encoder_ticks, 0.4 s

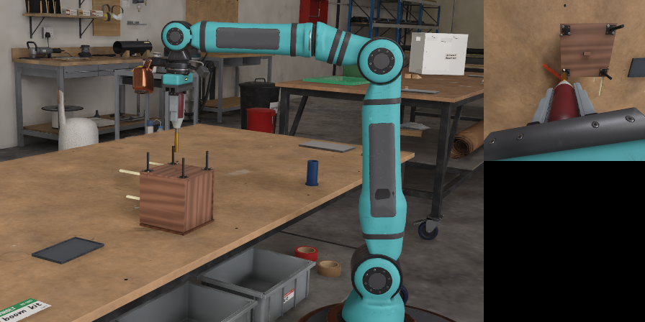R joints -24 -1 91 0 89 8, 597 236 292, 1 0 -100, -26 96 0, 34. Base. Camera -509 1653 555, 52 -83 -21, -84 -54 3
1778,2034,3088,2046,3064,2144,34,0,0,2048

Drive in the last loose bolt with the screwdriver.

1765,2031,3109,2026,3045,2157,0,0,0,2048
